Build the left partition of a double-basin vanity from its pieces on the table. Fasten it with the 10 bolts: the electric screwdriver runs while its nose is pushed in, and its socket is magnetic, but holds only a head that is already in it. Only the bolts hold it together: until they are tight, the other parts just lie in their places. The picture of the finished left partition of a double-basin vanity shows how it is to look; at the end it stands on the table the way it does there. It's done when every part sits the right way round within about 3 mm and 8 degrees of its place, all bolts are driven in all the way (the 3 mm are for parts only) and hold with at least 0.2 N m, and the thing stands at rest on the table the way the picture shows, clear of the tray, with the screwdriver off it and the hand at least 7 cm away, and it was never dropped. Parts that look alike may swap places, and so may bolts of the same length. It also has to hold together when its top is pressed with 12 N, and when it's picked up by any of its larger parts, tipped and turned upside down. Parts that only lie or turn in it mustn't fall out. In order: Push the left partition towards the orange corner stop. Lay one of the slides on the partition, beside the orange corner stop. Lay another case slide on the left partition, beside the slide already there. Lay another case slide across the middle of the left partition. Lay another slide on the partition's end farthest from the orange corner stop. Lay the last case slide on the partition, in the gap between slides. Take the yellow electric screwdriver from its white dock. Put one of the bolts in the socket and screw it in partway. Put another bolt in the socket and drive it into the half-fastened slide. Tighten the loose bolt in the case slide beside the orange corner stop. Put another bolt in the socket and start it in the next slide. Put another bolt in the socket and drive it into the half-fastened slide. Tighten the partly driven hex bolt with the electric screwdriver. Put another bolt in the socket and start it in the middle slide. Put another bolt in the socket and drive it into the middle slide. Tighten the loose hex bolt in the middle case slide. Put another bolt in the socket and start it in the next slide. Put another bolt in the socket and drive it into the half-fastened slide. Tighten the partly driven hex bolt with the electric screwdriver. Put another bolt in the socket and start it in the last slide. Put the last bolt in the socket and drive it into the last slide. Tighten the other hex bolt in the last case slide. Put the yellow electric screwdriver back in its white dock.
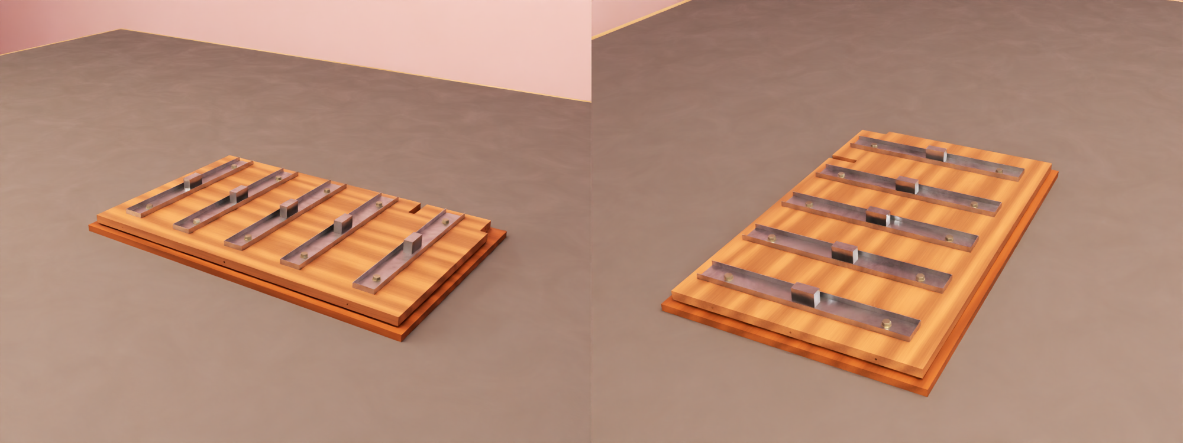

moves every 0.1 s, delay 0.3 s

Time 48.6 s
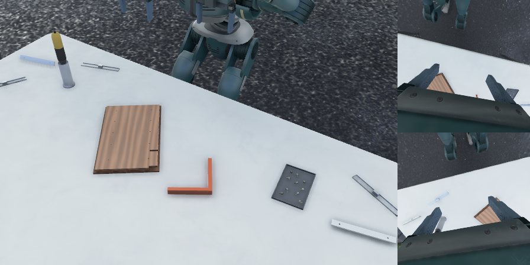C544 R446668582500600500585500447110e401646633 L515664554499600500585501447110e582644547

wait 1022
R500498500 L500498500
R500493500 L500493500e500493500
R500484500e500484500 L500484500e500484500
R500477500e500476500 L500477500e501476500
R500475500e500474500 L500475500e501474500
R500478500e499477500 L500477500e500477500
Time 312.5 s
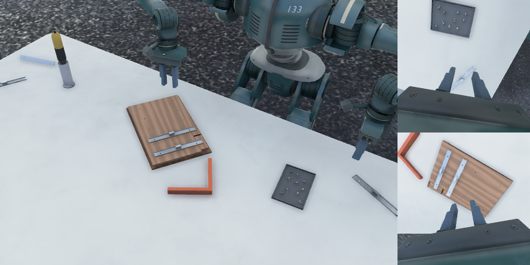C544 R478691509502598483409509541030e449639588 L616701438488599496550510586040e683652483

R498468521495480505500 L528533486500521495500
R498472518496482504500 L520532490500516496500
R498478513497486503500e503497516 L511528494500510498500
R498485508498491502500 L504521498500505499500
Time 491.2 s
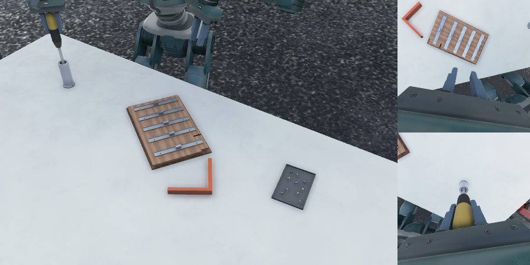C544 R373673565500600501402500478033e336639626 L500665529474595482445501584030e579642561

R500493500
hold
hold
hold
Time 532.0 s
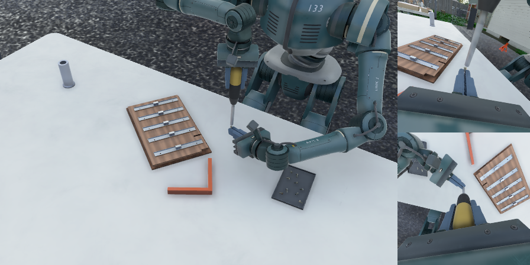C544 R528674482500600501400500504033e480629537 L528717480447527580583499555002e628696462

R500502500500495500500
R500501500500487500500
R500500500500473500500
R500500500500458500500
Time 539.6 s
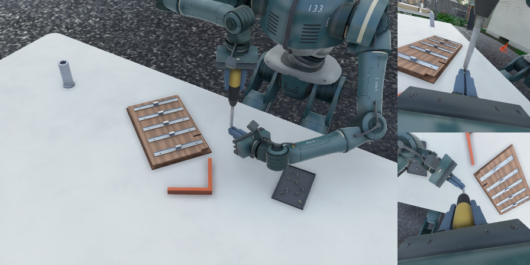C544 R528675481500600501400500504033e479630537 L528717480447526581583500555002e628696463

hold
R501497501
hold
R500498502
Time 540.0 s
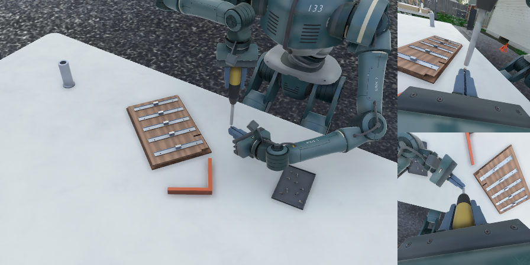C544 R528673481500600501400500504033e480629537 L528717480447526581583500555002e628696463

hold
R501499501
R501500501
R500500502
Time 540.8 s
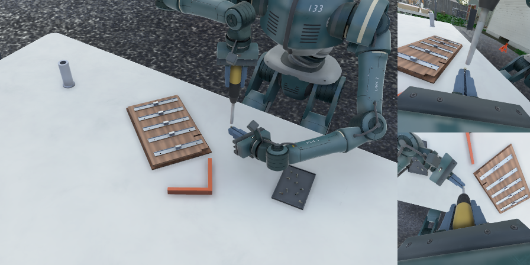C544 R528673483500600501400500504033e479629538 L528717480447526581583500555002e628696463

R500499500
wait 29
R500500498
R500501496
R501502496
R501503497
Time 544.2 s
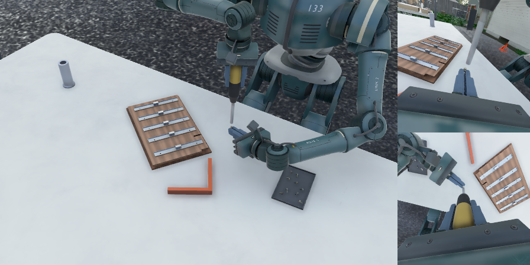C544 R528673483500600501400500504033e479629538 L528717480447526581583500555002e628696463

R500503498
R499502499
R499502500
R499502501500503500500
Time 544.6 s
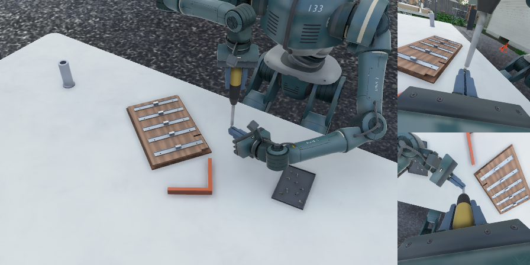C544 R528674481500600502400500504033e480630537 L528717480447526581583500555002e628696463

R500501501500511500500
R500500500500522500500
R500500500500537500500
R500500500500549500500e501490502
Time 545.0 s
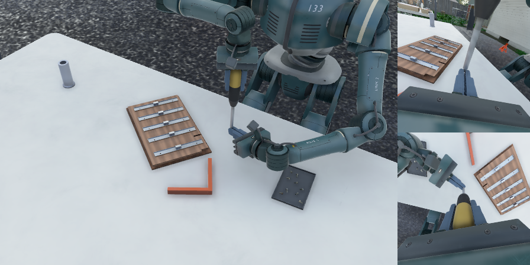C544 R528675481500600501400500505033e479630537 L528717480447526581583500555002e628696463

R501499500500555500500
R501499500500556500500
R501500500500556501500
R500499500500543500500
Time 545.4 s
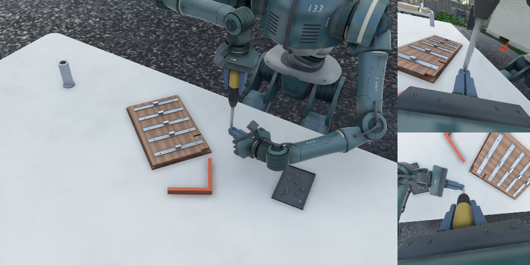C544 R528676481501600501414500551033e480628538 L528717480447527580583500555002e628696463

R500499500500506500500
R500499501500471500500
R500500500500454500500
R500500500500451500500
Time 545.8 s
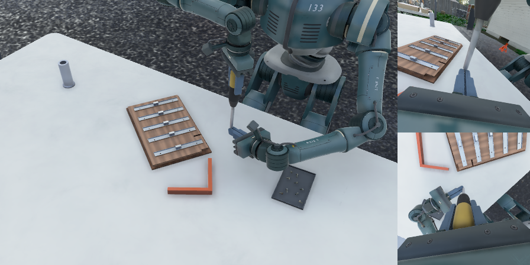C544 R529676481501600501472499596033e480625538 L528717480447527581583500555001e627696463

R499500500500452500500
R499500501499452500500
R499500501499454500500
R500499500500461500500
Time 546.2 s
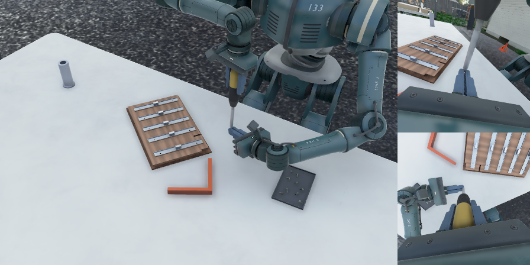C544 R528676481501600502427500568033e480628537 L528717480447527581583500555002e627696463

R500499499500477500500
hold
hold
hold
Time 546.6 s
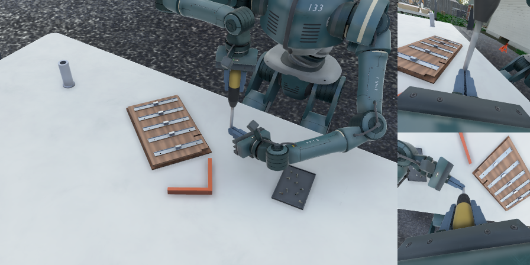C544 R528676482501600501401500511033e479631537 L528717480447526581583500555002e627696463

hold
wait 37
L500500500499500500514
L500501500499500500511
hold
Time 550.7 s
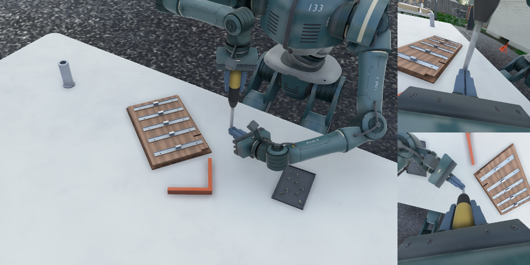C544 R528676481501600502400500504033e479631537 L528717480447526581583500555001e627696463

L500500500
hold
R500498500 L502499498
R500496500 L505498494
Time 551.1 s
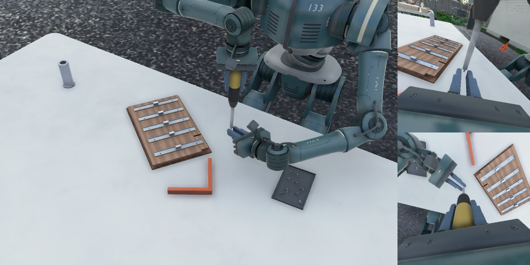C544 R528676481501600501400501504033e479631537 L528717480447527580583500555012e628696463

R496496500 L511497487497501500500
R489498500 L518498480491502499500
R483501499 L525500476483503498500
R480502499 L532504475474505498496
R478503500 L537507474469508497500
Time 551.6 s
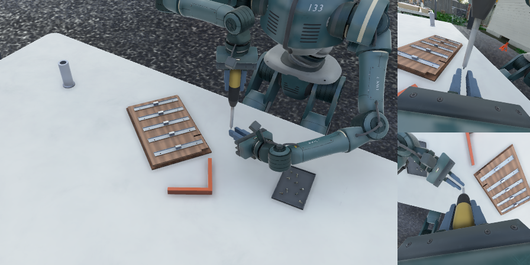C544 R527675481501600501400501504033e479630537 L530716478447528580584501555012e629695462

R477504500 L538507473467511496500
R477505500 L537507473466512494500
R477505500e494501510 L537506473467513493500
R478505500 L537506473468515492500
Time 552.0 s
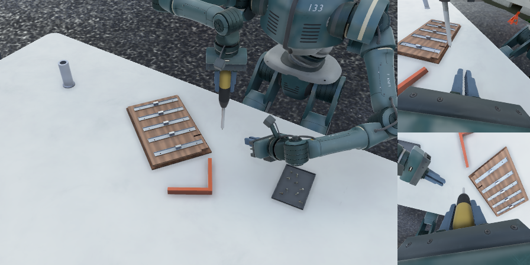C544 R519676481501600501400501504033e476632541 L543717467454555570587515546007e639687456

R478505499 L538506474469516490500
R479506499 L538505473470517489500
R479509499 L538505471471517487500
R484511499 L533510474476515488500
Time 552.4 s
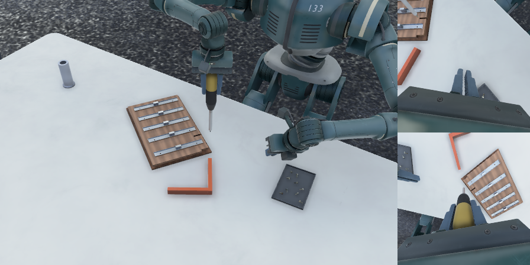C544 R510679481501600501400501504033e473633545 L558720456472586542596522519007e647677451

R491512500 L525517481483511490500
R496510500 L515519490491506494500
R499507500 L506515497
R500503500 L501509500
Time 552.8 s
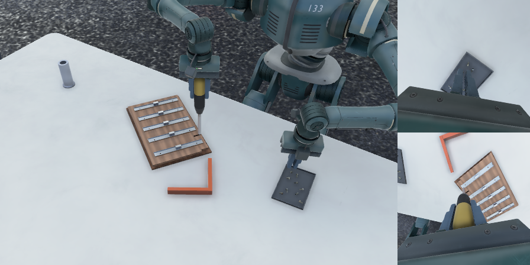C544 R502683480501600501400501504033e471636548 L573722445494599508599507490007e652670450

L500504501500500500500
hold
hold
hold
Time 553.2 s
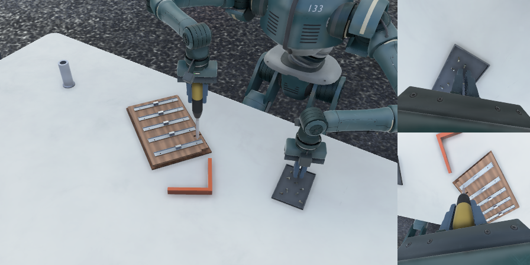C544 R501686480501600501400501504033e471637548 L577728442499600500599501484007e653671450

hold
hold
hold
hold
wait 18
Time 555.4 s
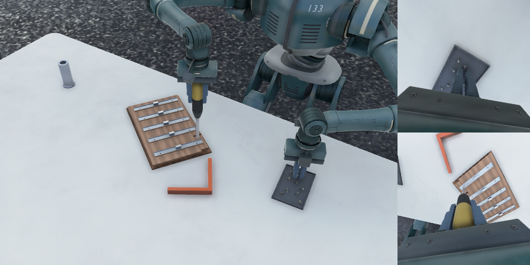C544 R501686480501600501400501504033e471637549 L577729443499600500599501484007e653671450

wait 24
R500500500
R499502498
R498504497
R499504497
R499504498
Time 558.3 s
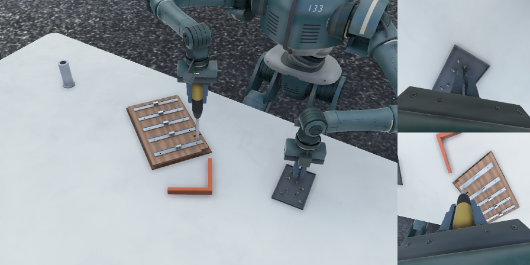C544 R501687480501600501400501504033e471637549 L577729443499600500599501484007e653671450

R499504499
R499505500
R500504501
R501503501
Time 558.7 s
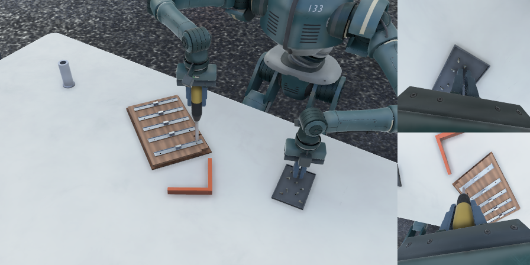C544 R500689479501600501400501504033e471638548 L577729443499600500599501484007e653671450

R501502500
R500502500
hold
hold
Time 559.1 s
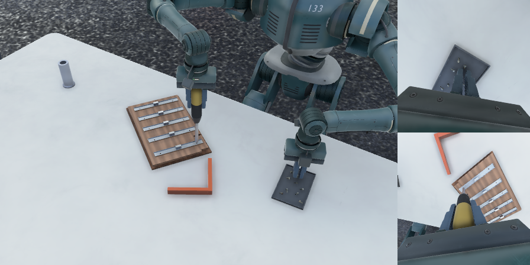C544 R500691479501600501400501504033e471639548 L577729443499600500599501484007e653671450

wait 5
R500499500500500501500
hold
hold
hold
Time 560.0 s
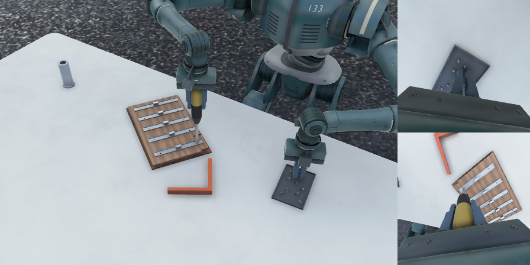C544 R500691479501600501400501504033e471640548 L577729443499600500599501484007e653671450

hold
hold
hold
hold
hold
hold
hold
hold
R500500500
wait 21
R500499500
hold
hold
hold
R500500500
R499501500
hold
hold
R500501500
hold
hold
hold
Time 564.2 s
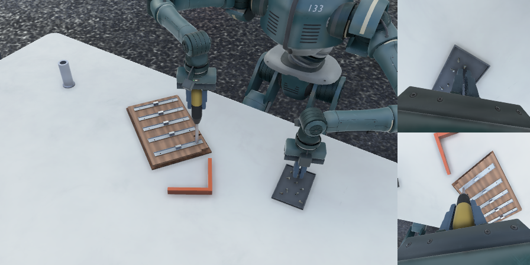C544 R500691479501600501400500504033e471640548 L577729443499600500599501484007e653671450

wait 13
R499500499
R499499499
hold
R500499499
R500500499
hold
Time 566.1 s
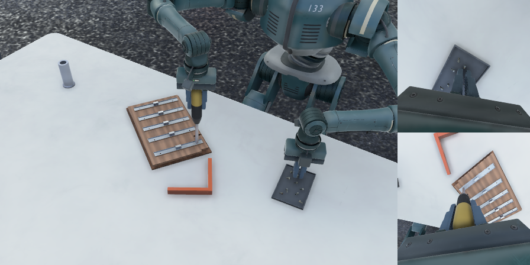C544 R500691479501600501400501504033e471640548 L577729443499600500599501484007e653671450

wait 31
R499501500 L500501500500502500500
R500502500 L500502500499504500500
R500503500 L499502500499505500500
R500505500 L499501500500503500500
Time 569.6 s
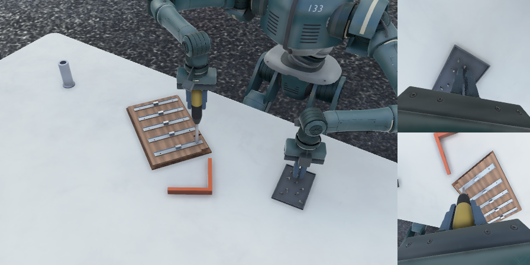C544 R500691479501600502400500504033e471640547 L577729443499600500599501484007e653671450

R499506500
hold
hold
hold
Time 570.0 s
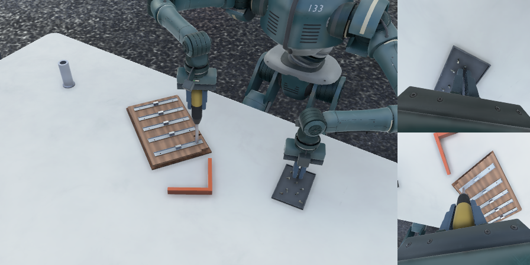C544 R500692479500600501400500504033e471640547 L577729443499600499598501479007e653671450

L500501500
L500502500
L500504500
L500505499
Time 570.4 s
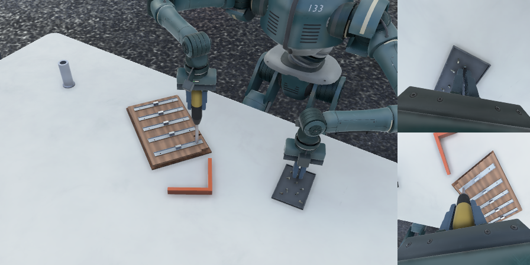C544 R500692479501600501400500504033e471640548 L577729443499600500598501479007e653671450

L500505499
L500505500
L500504500
L500503500
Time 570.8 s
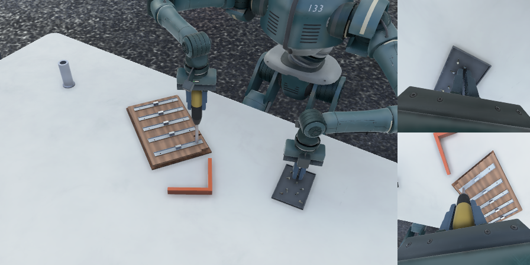C544 R500692479501600501400500504033e471640548 L577731443499600500598501479007e653672450

L500502500
hold
R499502500 L500501500500500500493
R499500500
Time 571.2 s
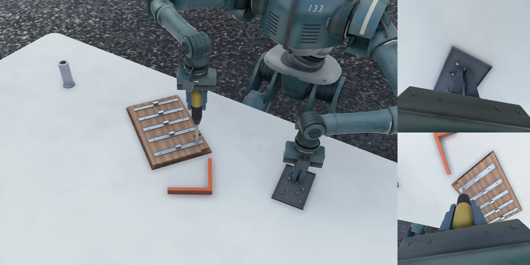C544 R500692479501600501400500504033e471640548 L577732443499600500598501479007e653672451

R499499500
hold
hold
hold
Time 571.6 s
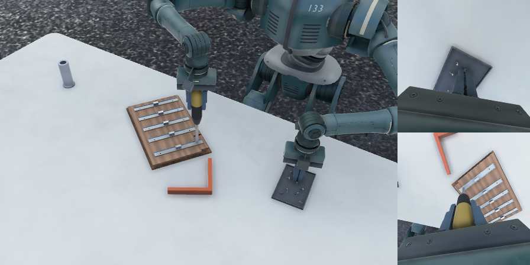C544 R500692479501600501400501504033e471640548 L577732443499600500598501479002e653672451

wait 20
R500500499
R500500499500499501500
R500499499500497501500
R499498499500497500500
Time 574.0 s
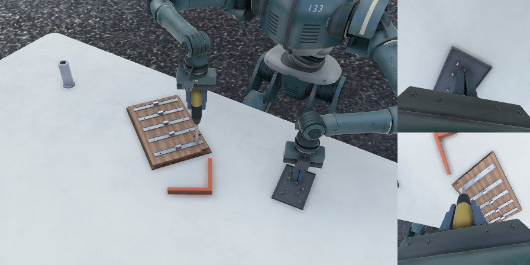C544 R500692479501600501400501504033e471640548 L577732443499600500598501479002e653672451

R500498499500497500500
R500497500
R500496500499498501500
R500495500
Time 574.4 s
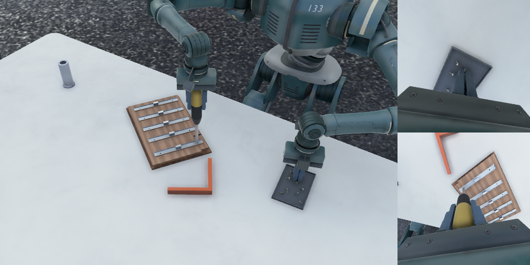C544 R500692479501600502400501501033e471640547 L577732443499600500598501479002e653672451

R500495500
hold
hold
hold
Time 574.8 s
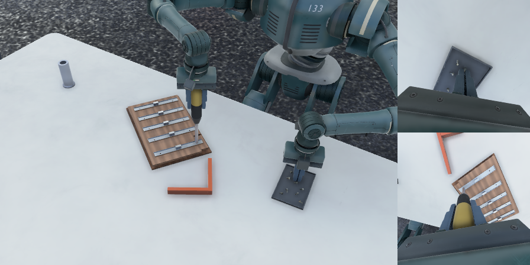C544 R500691479500600501400500499033e471640548 L577732443499600500598501479002e653672451

hold
hold
hold
hold
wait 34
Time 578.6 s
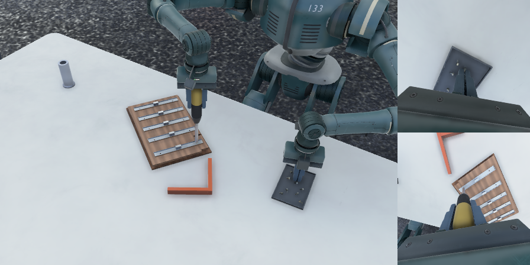C544 R500690479500600501400500499033e471640548 L577732443499600500598501479002e653672451

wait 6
R500497500 L500498500
R500495500 L500493500
R501490500 L496485502503498502500
R501485501 L489479507507495504500e497492497
R505480501 L479481514514490507500
R512479502 L469486522522486510500
R518480502500501500500 L464492528527483512500
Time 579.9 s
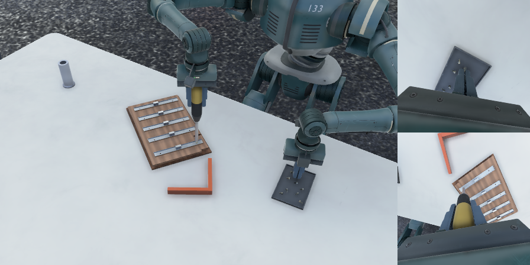C544 R500688479500600501400500499033e471639548 L576728443497600502598503481002e653671450

R521482503 L462493529529482512500
R523485503500502500500 L462494529531483510500
R525486504 L461494528532484508500
R525488504 L461494528533485507500
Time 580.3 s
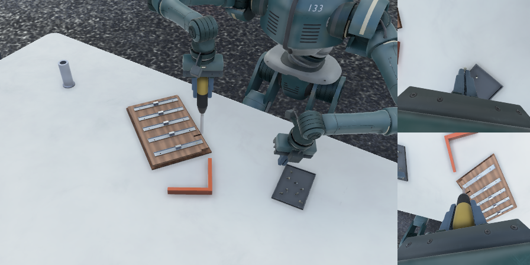C544 R505680480500600501400500500033e472635546 L564723453480593531598520505002e649673450

R525488504500501500500 L461493527533486506500
R525489503500502500500 L462493527534488504500
R525490503 L463493528534490503500
R523493503501501499500 L467493527529493502500
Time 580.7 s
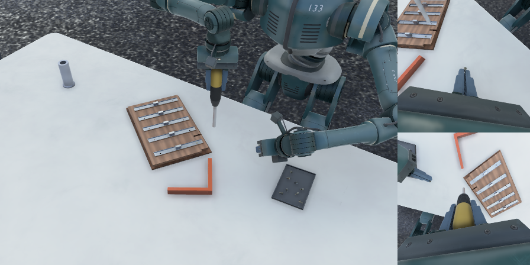C544 R515675482500600501400500501033e475632543 L547721464460567562591520537002e642682453

R520496503e507493493 L473494525521495501500
R513500502500501500500 L481496520512498501500
R506503500 L488499514505499501500
R501503499 L494500508
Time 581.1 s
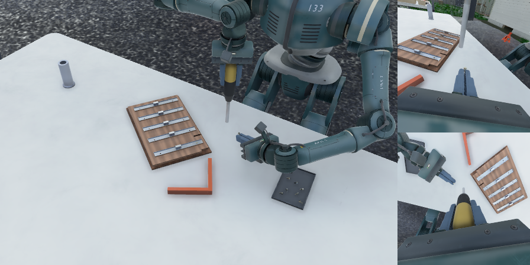C544 R525671483500600502400500503033e478629540 L533718475449533579584503554002e631693459

hold
hold
hold
hold
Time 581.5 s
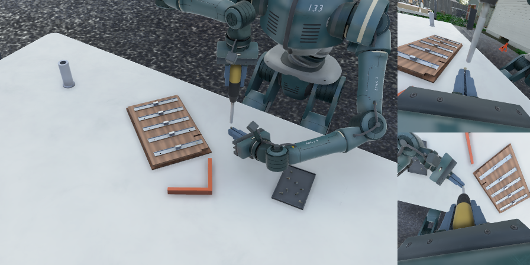C544 R528673483500600501400500504033e479628538 L528718481447527581584500555002e627696462

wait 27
R501501499
R501503498
R501504497
R500504497
R500504498 L500499500
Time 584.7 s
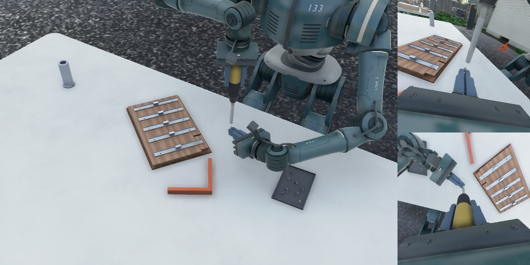C544 R528673483500600501400500504033e479628538 L528718481447527581584500555002e627696462

R501503499
R501502500
R500502500
R499502500500495500500
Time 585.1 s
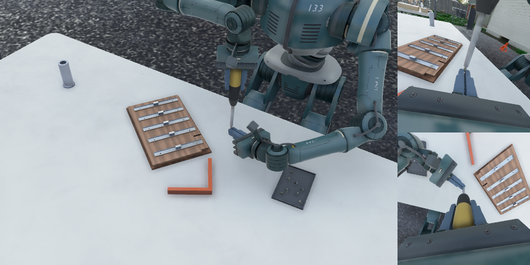C544 R528675482500600501400500504033e479629537 L528718481447527581584500555002e627696462

R499501500500486500500
R500500500500472500500
R500500500500457500500
R500500500500448500500
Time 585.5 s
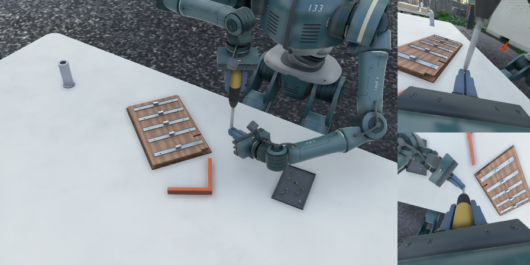C544 R528676481500600501400500499033e479630537 L528718481447527580584500555002e627696462

R500500500500445499500
R500500500500444499500
R500500499500444500500
R501499500500470500500
